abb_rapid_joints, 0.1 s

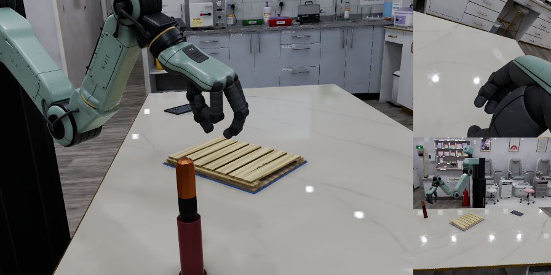R joints -22 41 102 8 -105 4, 668 296 222, -5 13 -99, 90 43 1, 30, tips 20 36 146, 30 84 149, 8 85 148, -13 49 76. Torso joints 524. Base. Camera 1287 -96 445, -82 48 -32, 52 85 -5
MoveAbsJ [-21.7,41.1,101.6,8.5,-105.0,4.1], vmax, fine, tool0;
g_MoveTo 30.1;
Set_thumb [20.4,35.6,146.3];
Set_index [29.8,84.4,148.7];
Set_middle [8.1,85.3,147.5];
Set_ring [-13.1,48.7,76.5];
Set_torso [524.1];
Set_base [0.0,0.0,0.0];

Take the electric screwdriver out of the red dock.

MoveAbsJ [-18.3,45.8,98.1,9.1,-107.1,-2.0], vmax, fine, tool0;
g_MoveTo 55.4;
Set_thumb [19.0,19.0,148.3];
Set_index [30.3,94.0,149.7];
Set_middle [8.1,93.4,149.2];
Set_ring [-13.1,48.7,79.3];
Set_base [0.2,0.0,0.0];
